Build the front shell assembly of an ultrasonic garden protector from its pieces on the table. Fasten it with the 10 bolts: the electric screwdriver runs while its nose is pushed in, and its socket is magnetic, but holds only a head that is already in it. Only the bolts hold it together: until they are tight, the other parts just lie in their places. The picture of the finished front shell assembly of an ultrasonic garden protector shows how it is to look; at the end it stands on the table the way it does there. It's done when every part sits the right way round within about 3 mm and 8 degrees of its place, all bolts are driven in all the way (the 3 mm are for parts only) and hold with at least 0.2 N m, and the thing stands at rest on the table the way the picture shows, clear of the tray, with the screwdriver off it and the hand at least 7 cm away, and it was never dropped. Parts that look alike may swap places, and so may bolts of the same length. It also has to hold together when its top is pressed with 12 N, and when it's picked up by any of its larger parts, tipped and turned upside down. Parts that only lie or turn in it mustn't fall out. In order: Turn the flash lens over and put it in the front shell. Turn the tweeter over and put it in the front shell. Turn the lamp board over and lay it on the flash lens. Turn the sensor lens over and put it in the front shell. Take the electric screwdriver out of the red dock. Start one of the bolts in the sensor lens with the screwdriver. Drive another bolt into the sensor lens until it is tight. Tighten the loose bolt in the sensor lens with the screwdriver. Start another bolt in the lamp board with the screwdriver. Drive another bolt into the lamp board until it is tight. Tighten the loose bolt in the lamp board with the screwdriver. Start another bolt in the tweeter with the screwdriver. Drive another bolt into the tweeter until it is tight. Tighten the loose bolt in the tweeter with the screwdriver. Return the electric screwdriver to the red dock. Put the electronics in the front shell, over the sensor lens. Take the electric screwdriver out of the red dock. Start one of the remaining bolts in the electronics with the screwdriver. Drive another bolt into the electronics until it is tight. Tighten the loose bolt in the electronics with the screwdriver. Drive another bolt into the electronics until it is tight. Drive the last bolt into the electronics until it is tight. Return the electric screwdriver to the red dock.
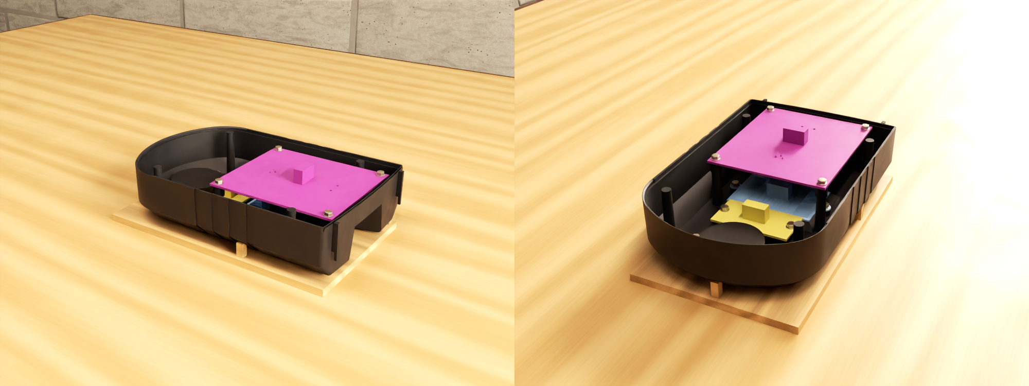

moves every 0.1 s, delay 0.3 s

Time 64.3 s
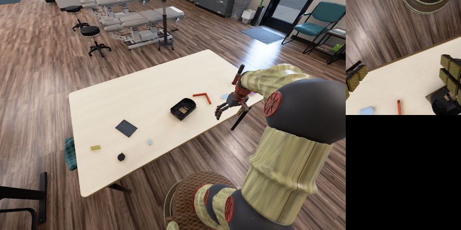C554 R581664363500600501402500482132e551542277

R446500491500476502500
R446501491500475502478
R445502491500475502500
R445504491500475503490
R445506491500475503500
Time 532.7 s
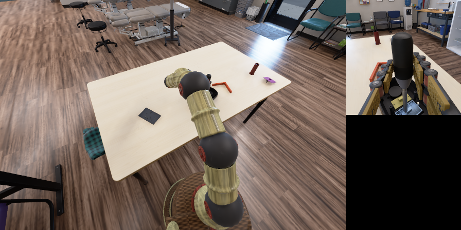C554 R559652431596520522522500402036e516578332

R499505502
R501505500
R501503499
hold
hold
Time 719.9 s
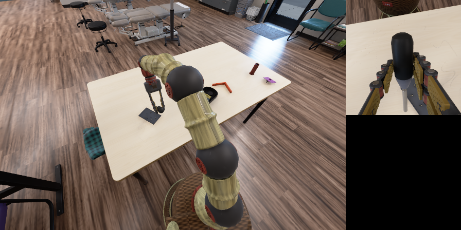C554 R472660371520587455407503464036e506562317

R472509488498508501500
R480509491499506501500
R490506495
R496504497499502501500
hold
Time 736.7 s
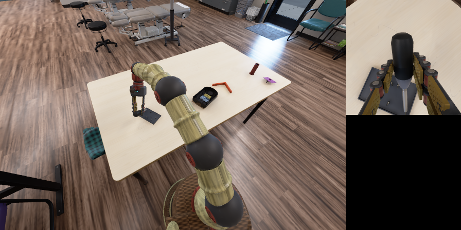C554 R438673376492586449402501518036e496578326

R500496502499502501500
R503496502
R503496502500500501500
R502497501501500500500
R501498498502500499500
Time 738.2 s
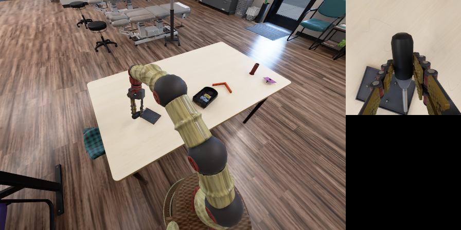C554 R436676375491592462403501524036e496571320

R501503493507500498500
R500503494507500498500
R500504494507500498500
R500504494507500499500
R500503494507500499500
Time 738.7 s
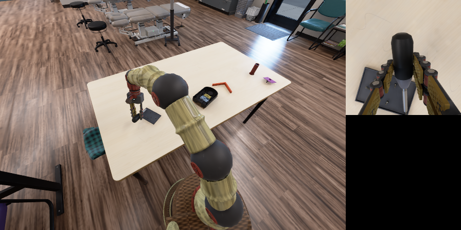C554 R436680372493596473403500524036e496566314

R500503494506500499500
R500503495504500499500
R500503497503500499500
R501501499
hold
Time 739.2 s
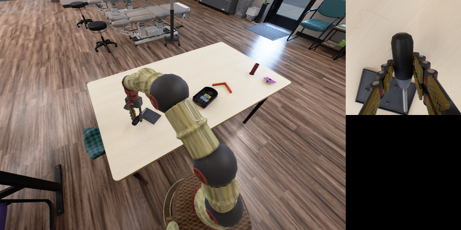C554 R435683370496599485403500524036e495563308

hold
R501497499
hold
hold
hold
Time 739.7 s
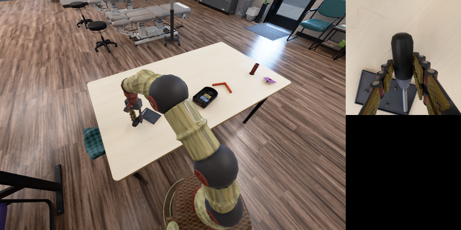C554 R435685369497599487403500524036e495562307

hold
hold
R501498500
R501499500
R501497499
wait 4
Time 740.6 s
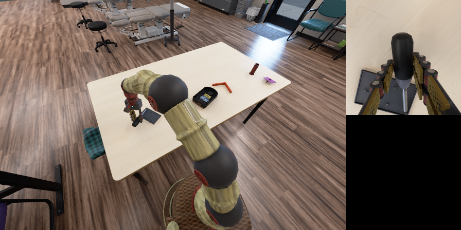C554 R435685369497599488403500524036e495562307

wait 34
R501497500
hold
R500498502
R499498503
R499498503
R500498502
R502498502
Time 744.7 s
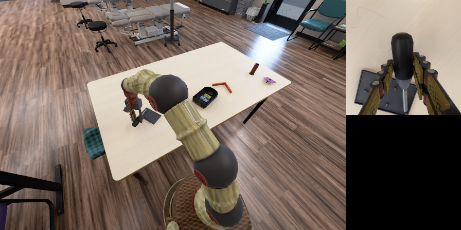C554 R435685370497599487403500524036e495563308

R502498503499500501500
R502499503
R502499503
R502499503
R502499503
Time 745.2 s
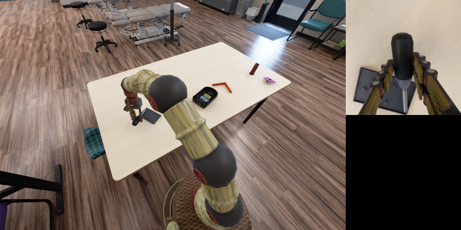C554 R435685372497599487403500525036e494564309

R502499503
R502499503
R502498501
R501497498
R501494495
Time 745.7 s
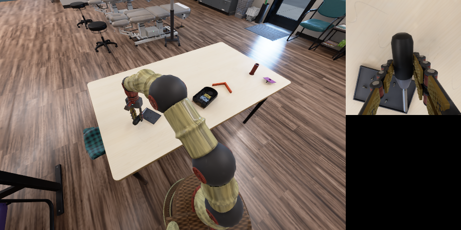C554 R435685373497599487403500525036e494564310

R500488493
R500482493
R500481494
R501485496
hold
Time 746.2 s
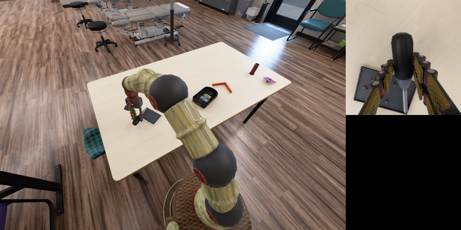C554 R435684371497599487403500525036e495563308

hold
hold
hold
hold
hold
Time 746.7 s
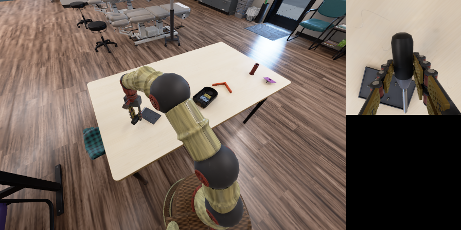C554 R435679370497599487403500525036e496561307

hold
hold
hold
hold
hold
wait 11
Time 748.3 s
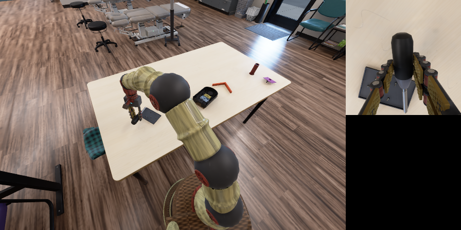C554 R435679370497599487403500525036e496561306

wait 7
R502496500
R506494502500498499500
R512491505501495497500
R522487509501491495500
R532482513500488492500
R541478518499484490500
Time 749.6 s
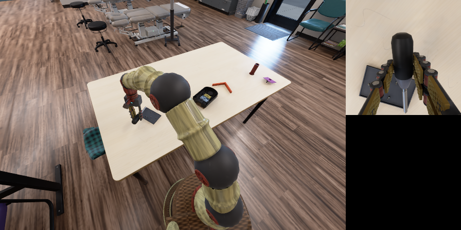C554 R436679371498599486403501523036e496561307

R547476521499482488500
R549475522498481487500
R549474522498481487500
R549475522497481487500
R550477522496481486500
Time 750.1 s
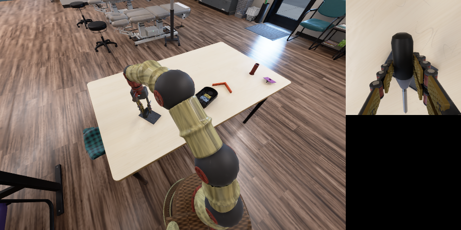C554 R455670379516598487401516498036e499560308

R550478522494481486500
R549479523493482486500
R550480523493482486500
R550482522492482486500
R550482522491483486500
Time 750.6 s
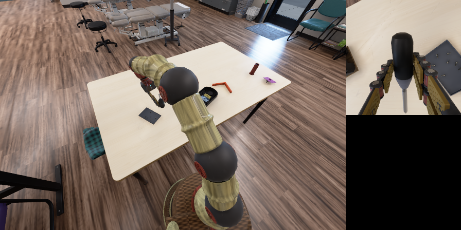C554 R477660389539592489411534468036e502560313

R550484521490484486500
R551486522489484486500
R551486524489485486500
R551487524488485486500
R551487524487486485500
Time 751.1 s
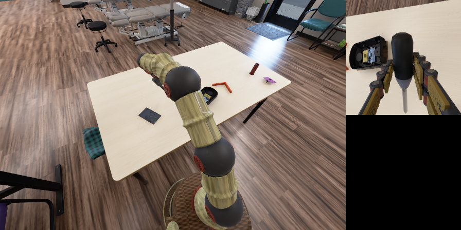C554 R504652401563577491437544436036e505564319

R552490523485486485500
R554491524484487484500
R555492525484487484500
R554493525483488484500
R554493524482489484500
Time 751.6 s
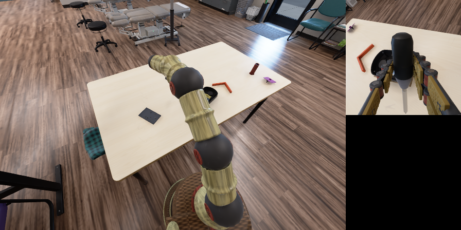C554 R530647413582557492466537414036e509570326

R553494523482491484500
R548495522484492485500
R542496519486494487500
R530497513489495491500
R520497508493497494500
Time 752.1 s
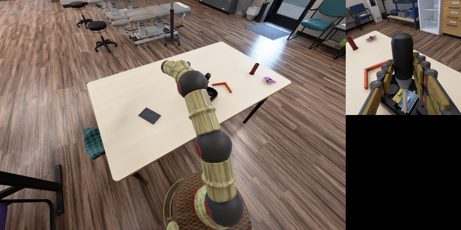C554 R556644426595531494489514402036e515579336

R510497503
hold
hold
hold
hold
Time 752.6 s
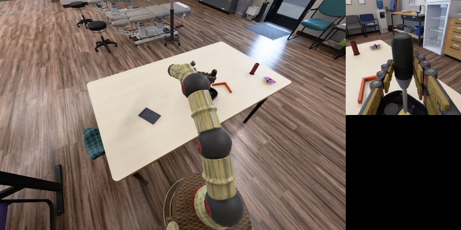C554 R567643431598519496496501400036e520585341

hold
hold
hold
hold
hold
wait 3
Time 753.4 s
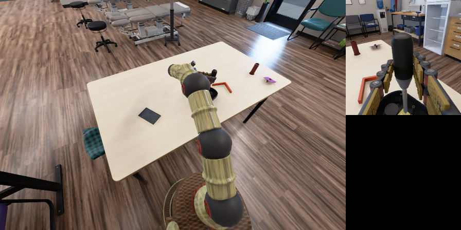C554 R567643431598519496496501400036e520585341

hold
hold
hold
hold
hold
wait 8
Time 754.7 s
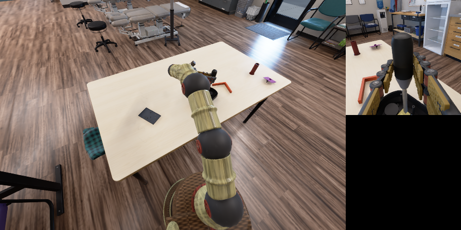C554 R567643431598519496496501400036e520585341

hold
hold
hold
hold
hold
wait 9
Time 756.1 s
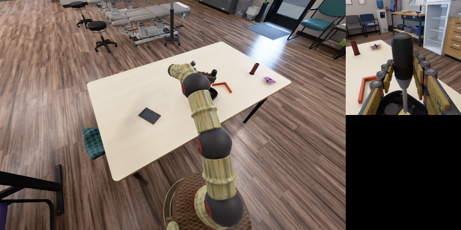C554 R567643431598519496496501400036e520585341

hold
hold
hold
hold
hold
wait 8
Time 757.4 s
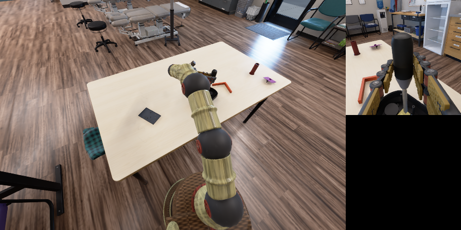C554 R567643431598519496496501400036e520585341

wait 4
R502498499
R505499499500500499500
R509500498
R514502497
R516503497
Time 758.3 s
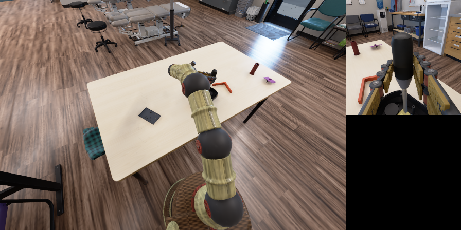C554 R568643431598519496496501400036e520585341

R515506497
R511509497
R506513498
R502515498
R501515499
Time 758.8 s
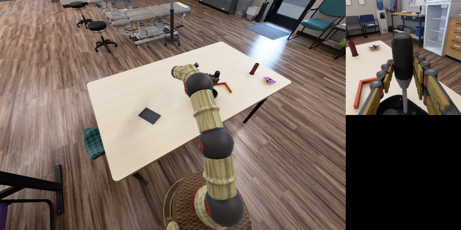C554 R574646431598519496496501400036e522585341

R501511499
R501507499
R501503498
hold
hold
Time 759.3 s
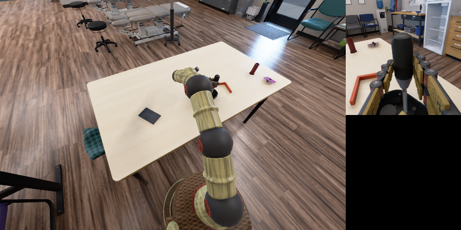C554 R575654430598518496496501400036e523589343

hold
hold
hold
hold
hold
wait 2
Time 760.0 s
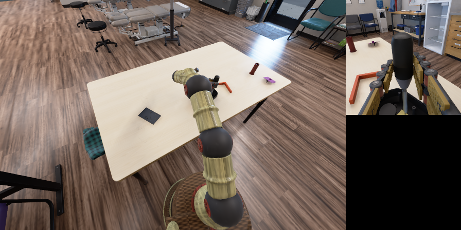C554 R575655430598519496496501400036e523589343

hold
hold
hold
hold
hold
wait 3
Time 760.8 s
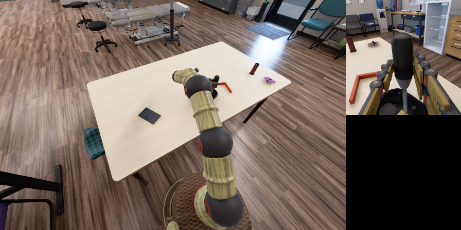C554 R575655430598519496496501400036e523589343

hold
hold
hold
hold
hold
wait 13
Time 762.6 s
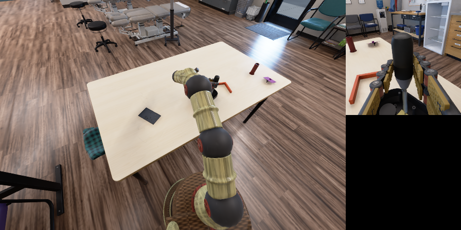C554 R575655430598519496496501400036e523589343

hold
hold
hold
hold
hold
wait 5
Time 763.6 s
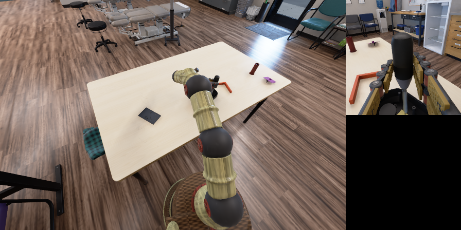C554 R575655430598519496496501400036e523589343

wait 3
R501498500
R501499500
hold
R501499499
R501499499
hold
R501500499
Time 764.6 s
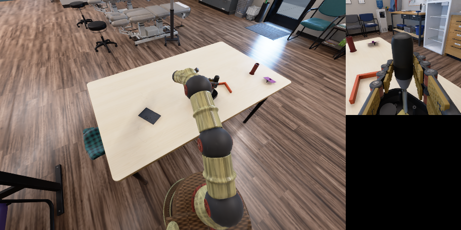C554 R575655430598519496496501400036e523590343

hold
hold
R501499499
hold
R500500499
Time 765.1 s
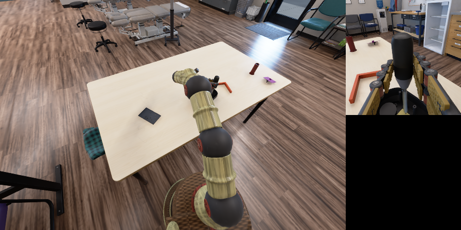C554 R575656431598519496496501400036e523590344

R501498499
hold
hold
hold
hold
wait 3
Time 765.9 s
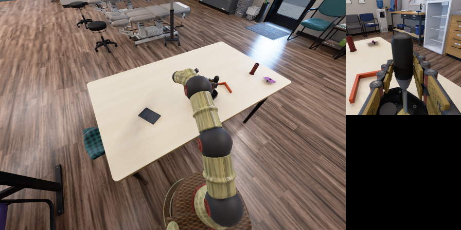C554 R575656431598519496496501400036e523590344

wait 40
R500498498
hold
R500498498
R501498497
hold
hold
R501498500
R501498501
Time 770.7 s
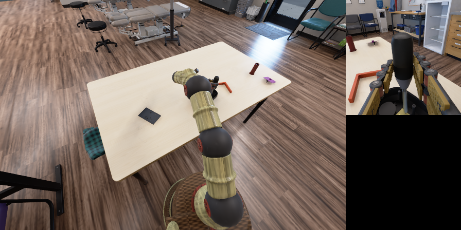C554 R575656430598519496496501400036e523590343

hold
hold
hold
hold
hold
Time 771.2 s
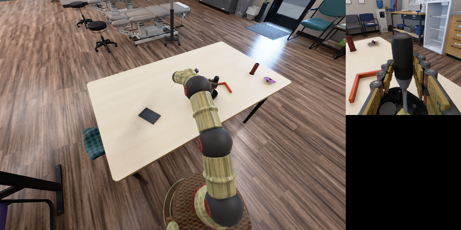C554 R575656430598519496496501400036e523591344

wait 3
R500498499
hold
hold
R500499499
hold
R501499499
R501499499
R501500499
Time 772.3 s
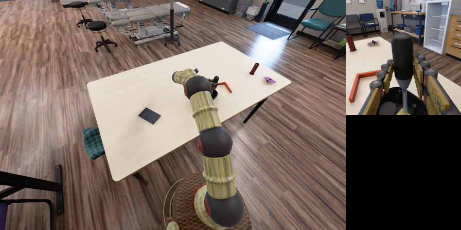C554 R574656431598519496496501400036e523591344

hold
R501500499
R501498499
hold
hold
